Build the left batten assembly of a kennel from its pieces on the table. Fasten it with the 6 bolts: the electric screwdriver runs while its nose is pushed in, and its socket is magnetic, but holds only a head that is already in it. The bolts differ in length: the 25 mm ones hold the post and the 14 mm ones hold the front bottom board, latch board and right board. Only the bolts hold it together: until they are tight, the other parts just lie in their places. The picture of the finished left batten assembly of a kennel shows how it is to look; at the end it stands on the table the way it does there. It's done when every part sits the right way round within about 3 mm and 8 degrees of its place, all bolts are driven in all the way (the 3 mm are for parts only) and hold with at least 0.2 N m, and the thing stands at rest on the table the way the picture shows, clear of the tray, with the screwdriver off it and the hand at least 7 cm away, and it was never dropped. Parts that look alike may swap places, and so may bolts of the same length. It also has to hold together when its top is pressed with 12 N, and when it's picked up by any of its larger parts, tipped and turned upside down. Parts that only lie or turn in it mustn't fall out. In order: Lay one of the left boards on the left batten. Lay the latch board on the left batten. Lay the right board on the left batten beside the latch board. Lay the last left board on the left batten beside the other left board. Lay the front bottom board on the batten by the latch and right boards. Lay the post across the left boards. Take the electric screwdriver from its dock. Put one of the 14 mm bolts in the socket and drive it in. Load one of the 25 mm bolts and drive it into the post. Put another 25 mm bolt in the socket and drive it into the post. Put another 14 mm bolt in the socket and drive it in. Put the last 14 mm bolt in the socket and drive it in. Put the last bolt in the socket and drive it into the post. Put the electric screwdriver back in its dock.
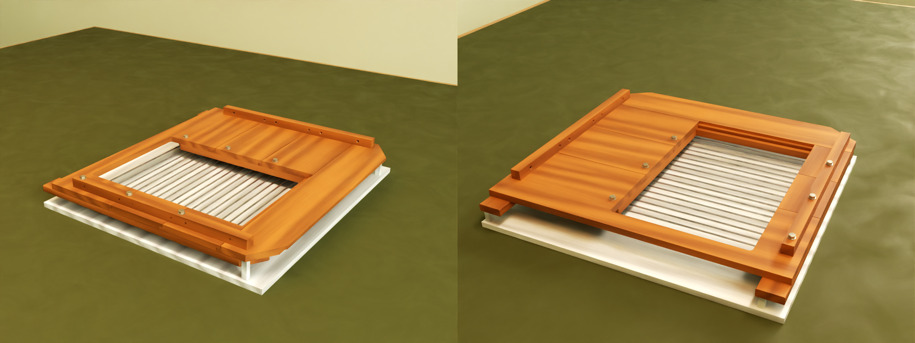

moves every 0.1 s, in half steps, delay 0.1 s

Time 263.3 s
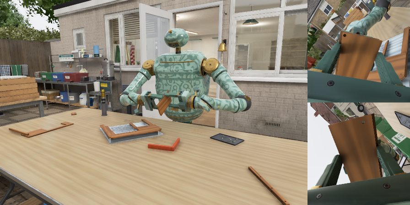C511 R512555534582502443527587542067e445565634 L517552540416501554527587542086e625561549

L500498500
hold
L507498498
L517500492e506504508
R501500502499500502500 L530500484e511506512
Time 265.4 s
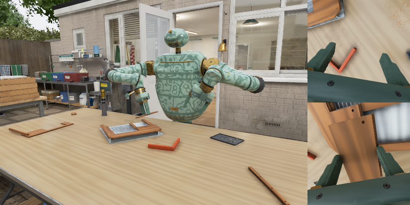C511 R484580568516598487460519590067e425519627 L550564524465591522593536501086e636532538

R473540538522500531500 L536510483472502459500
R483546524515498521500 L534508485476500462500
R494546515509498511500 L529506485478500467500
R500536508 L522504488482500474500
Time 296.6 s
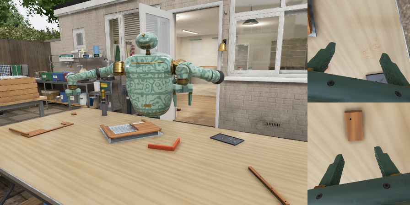C511 R331586680501600499585499553059e375524739 L541567568501600500596499529086e603528604

R477538523501516502500
R488534513
R496528505500502500500e501516496
R501516498 Le499496504
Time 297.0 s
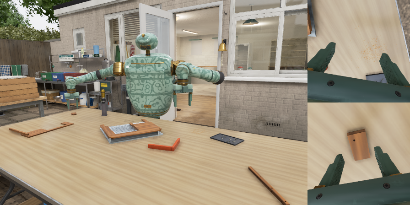C511 R327594685500600500590500544059e375527738 L541567568501600500596499529086e603528604

Re501508498
hold
hold
hold
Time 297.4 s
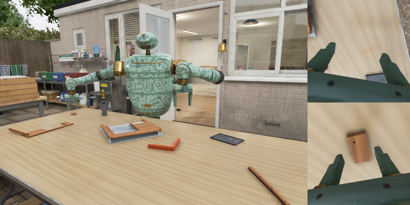C511 R327595685500600500590500544059e375528738 L541567568501600500596499529086e603527604

hold
hold
hold
hold
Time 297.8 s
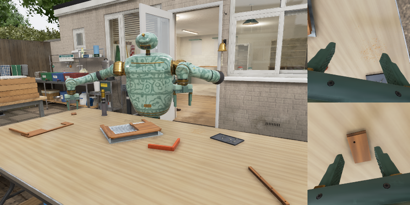C511 R327595684500600500590500544059e375528738 L541567568501600500596499529086e603527604

hold
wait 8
R502504501500500500503
R502516501
R504528501500500500492
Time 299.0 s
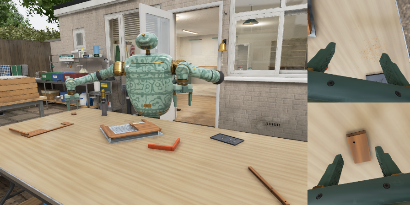C511 R327596684500600500590500544062e375528738 L541567568501600500596499529086e603527604

R504538499
R502538499
R502526499
R500512500
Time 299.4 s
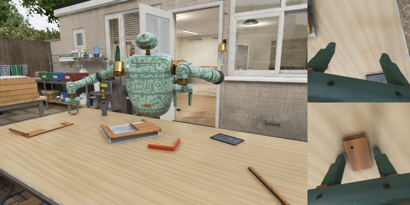C511 R328603684500600500590500544054e375531737 L541567568501600500596499529086e603527604

R499504502
hold
hold
R500500500500500500482
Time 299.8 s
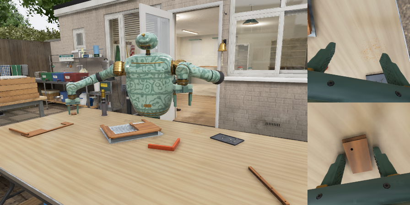C511 R328604684500600500590500544053e375531737 L541567568501600500596499529086e603527604

hold
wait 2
R502498501500500500495
Re506508502
hold
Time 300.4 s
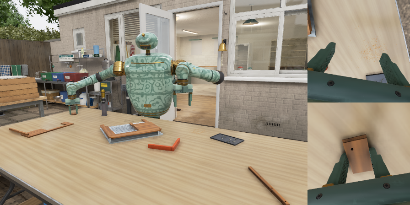C511 R328604684500600500590500544040e375532737 L541567568501600500596499529086e603527604

hold
hold
hold
R500500500
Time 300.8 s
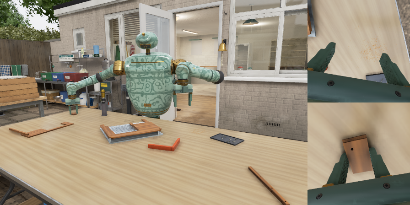C511 R328604684500600500590500544040e375532737 L541567568501600500596499529086e603527605

hold
hold
R500496500
R500488500
R502478501
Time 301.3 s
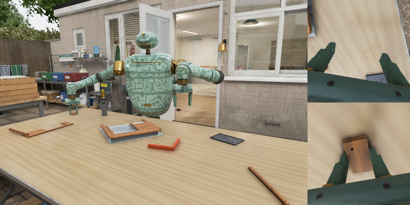C511 R328603684500600500590500544040e375532737 L541567568501600500596499529086e603527605

R502460501
R503448497
R511444484e497482503
R521450469
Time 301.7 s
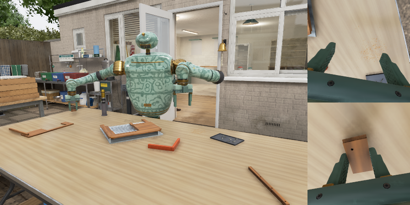C511 R329594683500600500590500544040e375527738 L541567568501600500596499529086e603527604

R535462452
R547476437
R557488425e479506473
R563494416498502499500 Le500502500
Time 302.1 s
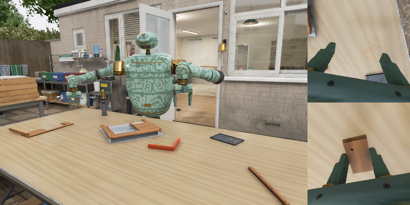C511 R338588670500600501590500544040e372526734 L541567568501600500596499529086e603526605

R567496411e465504455
R568496409
R563492410
R562494416e451464426
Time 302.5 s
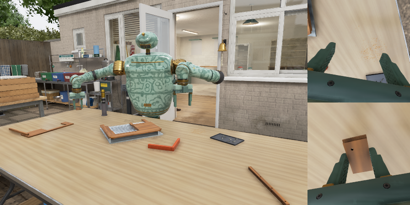C511 R352587652500600500590500543040e363525723 L541567568501600500596499529086e603527605

R562496414e449448415
R563498412
R565498412
R565496412
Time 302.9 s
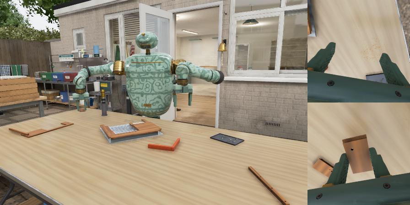C511 R367587631500600500590500543040e354516703 L541567568501600500596499529086e603527604

R565496410e481468384
R565496410
R565494412
R565492412498502499500
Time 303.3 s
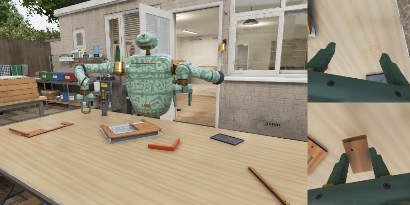C511 R379586615500600500590500543040e352509678 L541567568501600500596499529086e603527604

R566494413
R567494411
R566496409
R565496410
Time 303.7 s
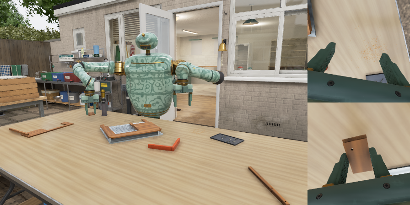C511 R393585597500600500591500542040e358506655 L541567568501600500596499529086e603527604

R565496412
R565496412
R563498410
R563498410
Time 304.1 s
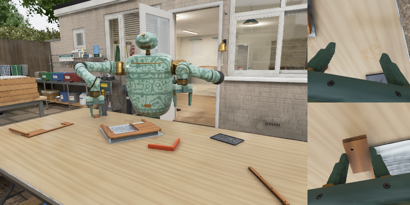C511 R407585579500600500591500543040e369506635 L541567568501600500596499529086e603527604

R565496410
R566494413498500499500
R563496416
R557504425
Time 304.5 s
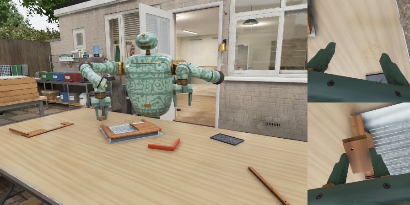C511 R421584562500600501591500542040e385508620 L541567568501600500596499529086e603527604

R547518437
R535528452
R520538468
R509538484
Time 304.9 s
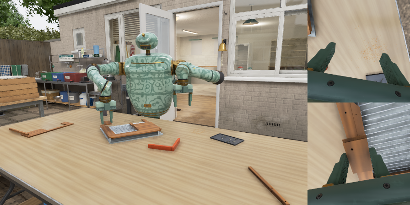C511 R429589551500600501591500542040e398514613 L541567568501600500596499529086e603527604

R502532494
R499522498
R498510499
hold
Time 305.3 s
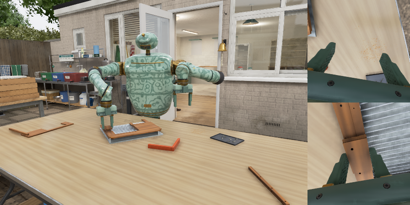C511 R429595550500600500591500542040e399517612 L541567568501600500596499529086e603527604

hold
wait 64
R500500500
R499504502500502500500
R499508504
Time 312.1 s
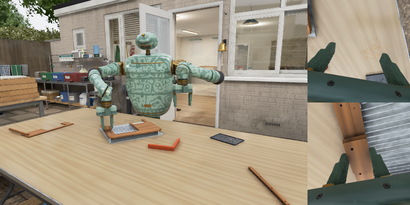C511 R429595550500600500591500542040e399517612 L541567568501600500596499529086e603527604

R497510503
R498508501501500498500
R499504502
R502502501
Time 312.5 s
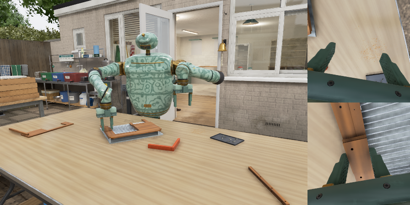C511 R429597551501600500591499542040e399519612 L541567568501600500596499529086e603527604

hold
R502504499
R501504498
R500506500
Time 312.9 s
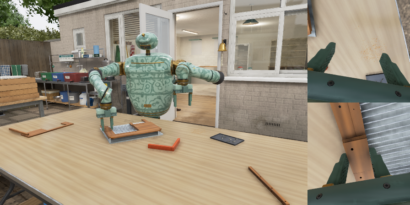C511 R429597551501600500591499541040e400519612 L541567568501600500596499529086e603527604

hold
hold
hold
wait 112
R499502502500500500515
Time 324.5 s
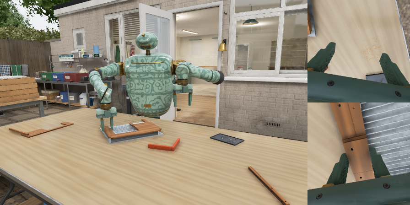C511 R429597550501600500591499542040e400519612 L541567568501600500596499529086e603527604

hold
hold
hold
R502496501
R502486501
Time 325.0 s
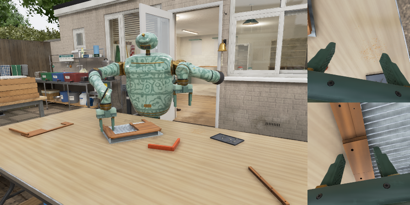C511 R429598551501600500591499542055e400519612 L541567568501600500596499529086e603527604

R499474502
R497458503
R490448505500504500500
R478446510502508501500
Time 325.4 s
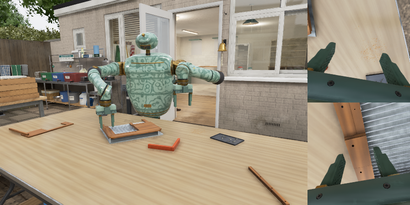C511 R428590551501600500591499541055e397514613 L541567568501600500596499529086e603527604

R460456518502512501503
R437472524500518500500
R420486527500524500494
R410496530500528500500
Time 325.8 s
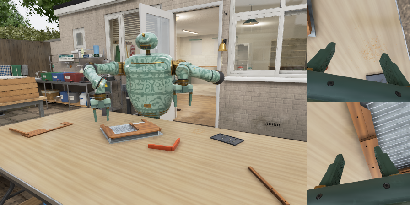C511 R416584555501600500596499529052e387510619 L541567568501600500596499529086e603527604

R407502534500528500500
R405502535502530501500
R405500533502530501500
R405500533500530500500
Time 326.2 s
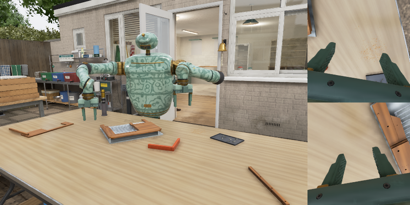C511 R396584562501600500600499508052e375509628 L541567568501600500596499529086e603527604

R405502533500530500496
R405502535500530500500
R404502537502530501497
R404502539502528501500
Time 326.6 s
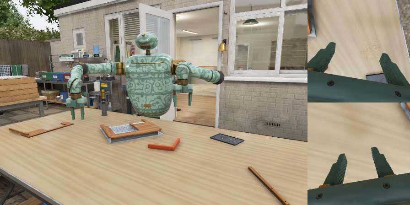C511 R376584569501600500599499486047e367510638 L541567568501600500596499529086e603527604

R402502537500528500500
R405502535499530502500
R407502534499530502497
R409504534500528500507
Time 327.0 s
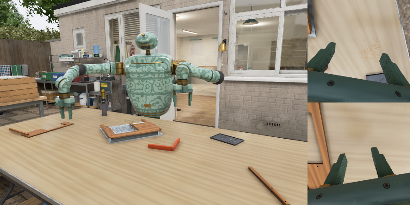C511 R356585576501600500594499465044e362511645 L541567568501600500596499529086e603527604

R415510534500526500500
R425520529501524502500
R442528521501518502500
R463534512500512500500
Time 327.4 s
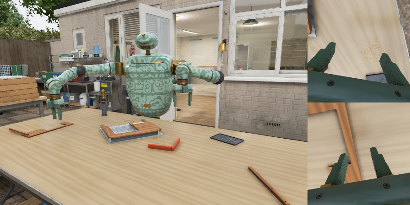C511 R340589582501600500586499450044e361514647 L541567568501600500596499529086e603527604

R481534507
R493528504499502502500
R497518503
R499508502
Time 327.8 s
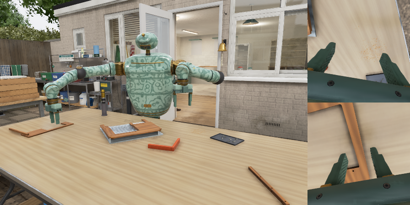C511 R337595583501600500585500447044e361518647 L541567568501600500596499529086e603527604

hold
hold
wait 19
R500498500500500500494
R502506501
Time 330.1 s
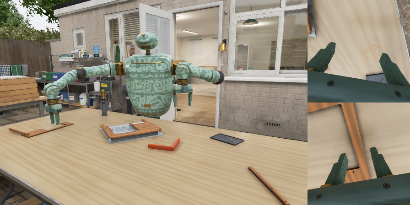C511 R337596583500600500585500447039e361518647 L541567568501600500596499529086e603527604

R502518501500500500494
R501530502499500498500
R499536502
R499532502
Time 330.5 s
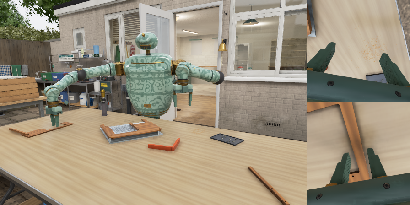C511 R337601583502600500585498447033e362521646 L541567568501600500596499529086e603527604

R500518500
R500506500
hold
R500500500
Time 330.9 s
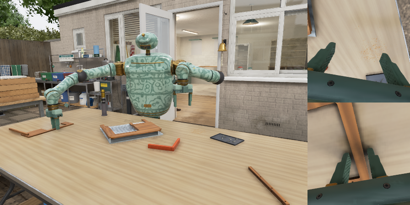C511 R337604583502600499585498447033e363523645 L541567568501600500596499529086e603527604

R500500500500500500479
hold
hold
hold
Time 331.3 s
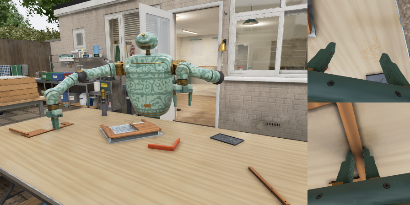C511 R338604583502600500585498447019e363523645 L541567568501600500596499529086e603527604

hold
hold
R502498501500500500490
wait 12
R500490500
R500480500
R500462500
R501450502499498502500
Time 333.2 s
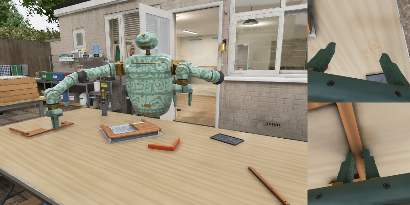C511 R338601582502600500585498447019e362521645 L541567568501600500596499529086e603527604

R512444503499490502500
R526446503500480500500
R547456503501466498500
R563472504500456500500
